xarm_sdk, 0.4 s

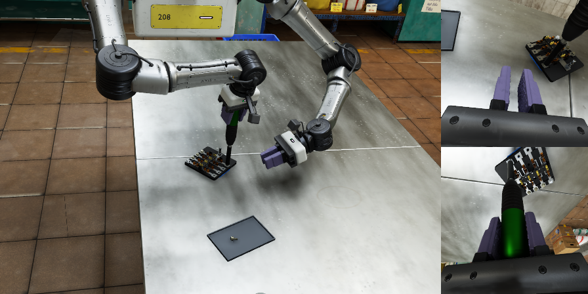R 325 105 188, -25 -9 -96, 34 -94 0, 31. L 392 206 76, 16 -92 -35, -99 -17 0, 15. Base. Camera 1389 -206 867, -79 21 -58, 20 98 9
right.set_servo_cartesian([324.7, 104.8, 187.8, 179.9, 15.4, 20.1])
right.set_gripper_position(281)
left.set_servo_cartesian([391.7, 205.9, 75.5, -179.4, -69.3, -80.8])
left.set_gripper_position(134)
base.move(0.0, 0.0, 0.0)

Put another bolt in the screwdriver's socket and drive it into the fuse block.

right.set_servo_cartesian([325.0, 103.9, 183.1, 179.8, 15.1, 20.0])
right.set_gripper_position(0)
left.set_servo_cartesian([391.5, 205.8, 75.8, -179.4, -69.3, -80.8])
base.move(0.1, 0.0, 0.0)
